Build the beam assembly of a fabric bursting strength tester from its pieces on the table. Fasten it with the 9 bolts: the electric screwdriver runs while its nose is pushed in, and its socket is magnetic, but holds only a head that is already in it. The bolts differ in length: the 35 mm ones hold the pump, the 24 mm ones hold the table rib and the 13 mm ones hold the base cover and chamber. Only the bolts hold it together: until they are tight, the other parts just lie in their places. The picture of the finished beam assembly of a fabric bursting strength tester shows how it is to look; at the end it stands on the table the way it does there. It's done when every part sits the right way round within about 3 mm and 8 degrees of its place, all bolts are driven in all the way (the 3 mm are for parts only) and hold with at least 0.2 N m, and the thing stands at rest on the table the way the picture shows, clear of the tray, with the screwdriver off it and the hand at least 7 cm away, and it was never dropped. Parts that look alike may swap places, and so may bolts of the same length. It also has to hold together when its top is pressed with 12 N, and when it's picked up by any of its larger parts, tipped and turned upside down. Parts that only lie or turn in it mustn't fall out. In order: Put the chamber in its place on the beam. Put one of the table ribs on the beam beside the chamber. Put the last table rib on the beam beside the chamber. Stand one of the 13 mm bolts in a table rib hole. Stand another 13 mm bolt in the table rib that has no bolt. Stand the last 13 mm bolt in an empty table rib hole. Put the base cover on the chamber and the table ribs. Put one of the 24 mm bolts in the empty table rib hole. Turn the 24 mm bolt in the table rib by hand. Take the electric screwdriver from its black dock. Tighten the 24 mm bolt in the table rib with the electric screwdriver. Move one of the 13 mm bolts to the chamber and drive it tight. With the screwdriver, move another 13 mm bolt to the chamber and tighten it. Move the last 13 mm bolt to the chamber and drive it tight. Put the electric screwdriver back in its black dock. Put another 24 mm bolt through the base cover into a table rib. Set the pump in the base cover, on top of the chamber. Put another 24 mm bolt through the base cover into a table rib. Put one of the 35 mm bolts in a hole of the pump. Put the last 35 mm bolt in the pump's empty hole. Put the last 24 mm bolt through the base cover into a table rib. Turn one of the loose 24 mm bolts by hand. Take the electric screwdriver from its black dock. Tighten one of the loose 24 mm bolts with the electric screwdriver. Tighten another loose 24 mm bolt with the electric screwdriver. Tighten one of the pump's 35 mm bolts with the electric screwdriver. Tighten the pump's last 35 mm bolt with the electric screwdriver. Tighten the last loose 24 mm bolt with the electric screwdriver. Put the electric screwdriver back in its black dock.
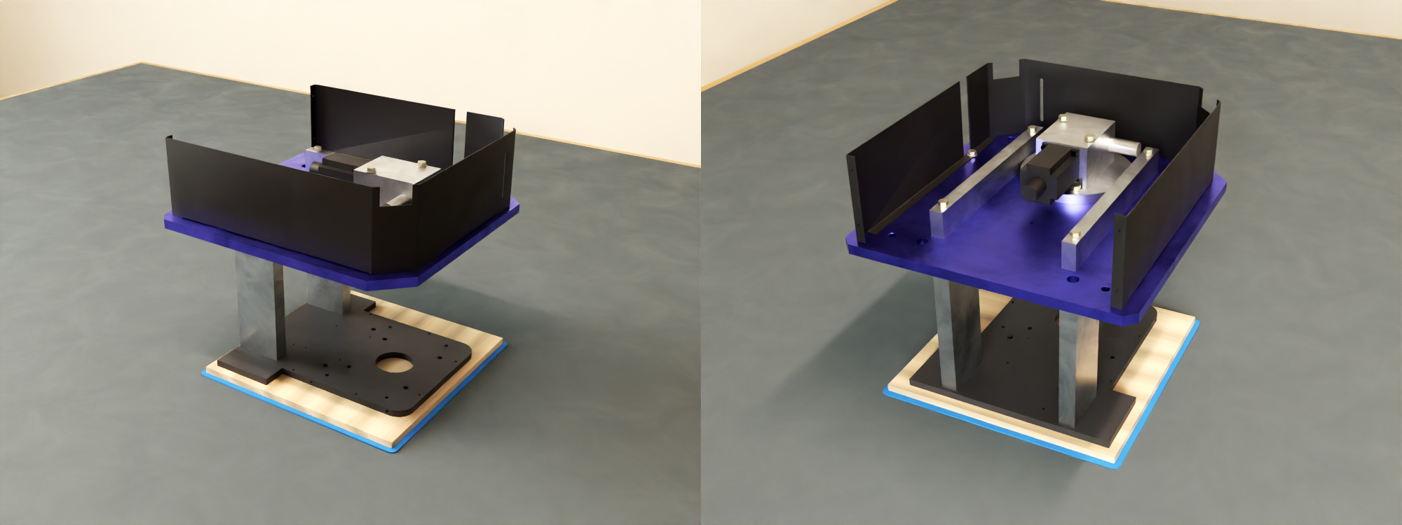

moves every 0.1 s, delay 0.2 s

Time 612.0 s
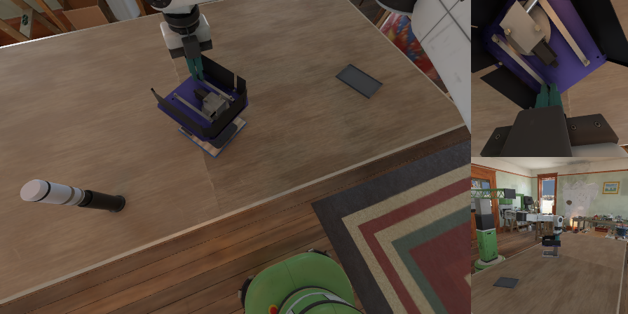C568 R472584345500600500406500465006e554516320 E480568

hold
R500500500
R500500499
hold
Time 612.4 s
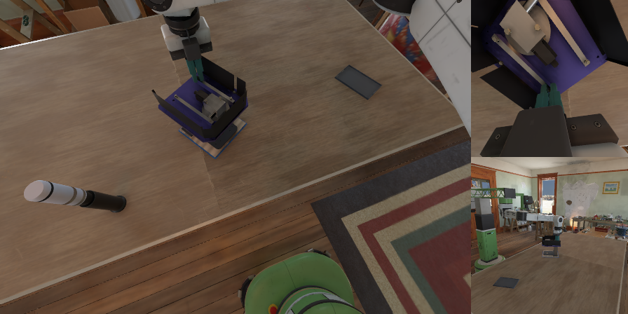C568 R472585346500600499406500465006e553517320 E480568

R501499499
R502500499
R502500500
R502500501
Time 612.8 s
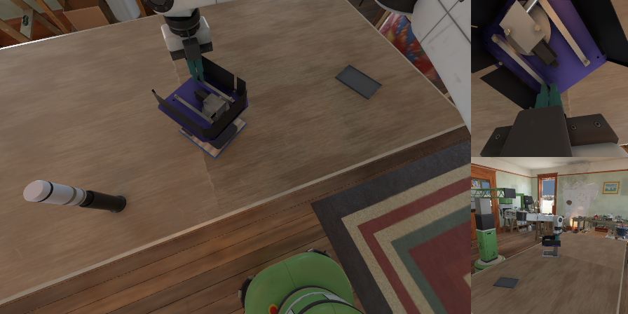C568 R472585345499600500406500465006e554516320 E480568

R501500502
hold
R499500501
hold
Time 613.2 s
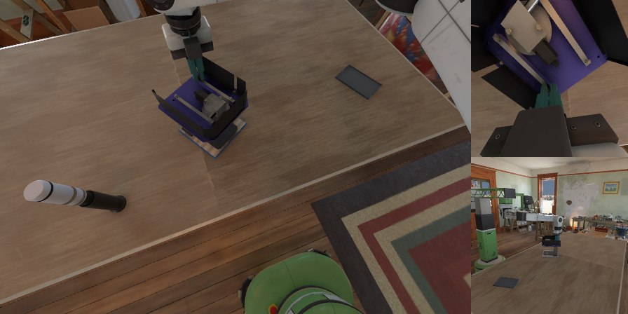C568 R472585346500600499406499465006e554517320 E480568

R499500499
R499500498
R500500498
hold
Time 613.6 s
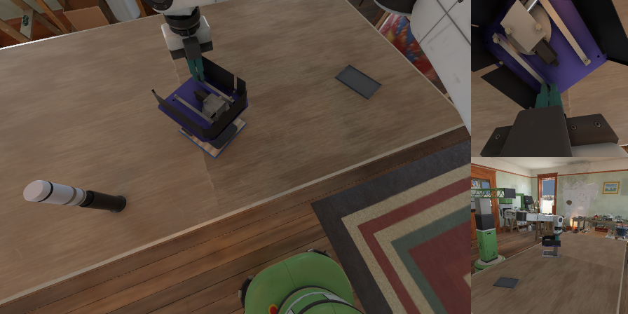C568 R472585346500600500406500465006e553517320 E480568

R501500500500502500500
R501500500500519500500
R501500500500541500500e500499500
R501501500500554500500
